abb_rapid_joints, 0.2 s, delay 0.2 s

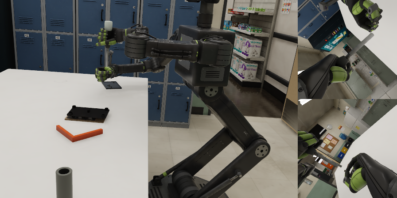R joints 15 51 -24 94 149 -52 -3, 437 -174 154, -29 95 9, 96 29 0, 0, tips 18 40 106, 19 53 107, 6 44 64, -10 42 58, -22 41 52. L joints 91 -5 -86 103 10 -94 -9, 502 -135 322, 92 39 -5, -37 91 17, 0, tips 35 -65 102, 20 -37 69, 6 -36 69, -9 -31 66, -21 -29 65. Torso joints 342. Base. Camera 553 1269 507, -22 -92 -31, -98 21 7
T_ROB_R: MoveAbsJ [14.5,51.3,-24.0,93.9,149.0,-52.3,-2.7], vmax, fine, tool0;
T_ROB_R: g_MoveTo 0.0;
T_ROB_R: Set_thumb [18.2,40.2,105.8];
T_ROB_R: Set_index [19.1,53.0,107.3];
T_ROB_R: Set_middle [6.4,44.3,64.2];
T_ROB_R: Set_ring [-9.7,42.5,57.7];
T_ROB_R: Set_little [-21.7,40.7,52.3];
T_ROB_L: MoveAbsJ [91.1,-5.2,-86.2,102.6,9.7,-93.9,-8.7], vmax, fine, tool0;
T_ROB_L: g_MoveTo 0.0;
T_ROB_L: Set_thumb [35.4,-65.3,102.1];
T_ROB_L: Set_index [19.9,-37.4,68.7];
T_ROB_L: Set_middle [5.8,-35.7,68.9];
T_ROB_L: Set_ring [-9.1,-30.9,66.1];
T_ROB_L: Set_little [-21.0,-29.1,64.7];
Set_torso [341.6];
Set_base [0.0,0.0,0.0];

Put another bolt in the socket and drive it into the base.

T_ROB_R: MoveAbsJ [10.9,41.7,-18.0,93.4,146.8,-53.9,2.2], vmax, fine, tool0;
T_ROB_R: Set_thumb [18.0,43.0,104.2];
T_ROB_R: Set_index [20.0,50.3,105.9];
T_ROB_R: Set_middle [6.4,44.4,64.2];
T_ROB_R: Set_ring [-9.7,42.6,57.5];
T_ROB_R: Set_little [-21.4,40.8,52.3];
T_ROB_L: MoveAbsJ [91.2,-5.2,-85.8,102.5,10.0,-93.9,-8.8], vmax, fine, tool0;
T_ROB_L: Set_thumb [34.4,-70.7,98.9];
T_ROB_L: Set_index [21.7,-45.8,56.1];
T_ROB_L: Set_middle [6.3,-42.7,56.9];
T_ROB_L: Set_ring [-10.2,-41.8,50.1];
T_ROB_L: Set_little [-23.1,-40.3,46.0];
Set_base [0.0,-0.1,0.0];
